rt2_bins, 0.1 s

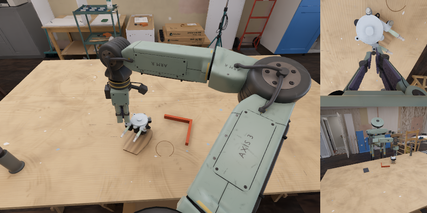R 643 116 128, 0 8 -100, -100 -9 -1, 11. Base. Camera 239 -3 555, 73 -3 -68, -4 -100 0

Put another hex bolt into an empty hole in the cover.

0 128 128 128 128 128 128 255 128 128 128
